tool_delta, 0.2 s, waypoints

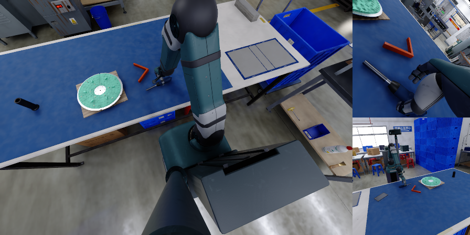R -109 673 544, 2 100 1, -48 0 87, 59, tips 15 10 124, 21 84 125, 5 84 125. Base. Camera 721, 0 93 36, 100 0 0

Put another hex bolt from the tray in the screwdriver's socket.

R499500485500500500501t500500500i500500500m500500500 B500500500
